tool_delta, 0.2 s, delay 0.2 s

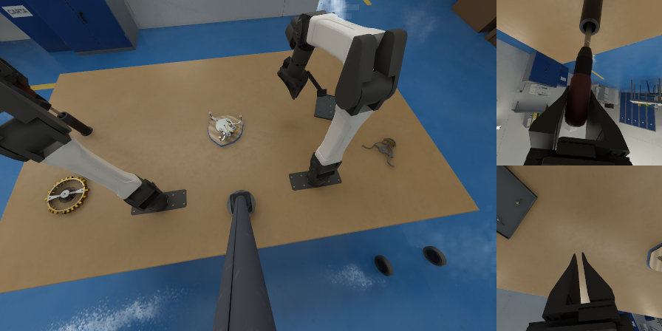R 192 514 524, -6 99 13, -72 4 -69, 11. L -718 387 426, -58 66 48, -64 0 -77, 35. Camera 621, 0 92 39, 100 0 0

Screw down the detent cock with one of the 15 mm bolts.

R520409518498508489501 L462498467500499500490
